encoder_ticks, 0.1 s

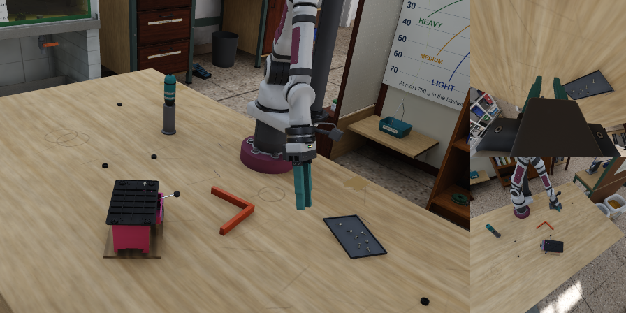R joints -49 19 134 72 9 52, 227 306 110, 18 40 -90, -95 -17 -26, 24. Camera 973 785 699, -63 -60 -49, -72 68 9
1492,2261,3576,2865,2145,2634,24

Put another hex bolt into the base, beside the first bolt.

1467,2267,3560,2614,2152,2880,24
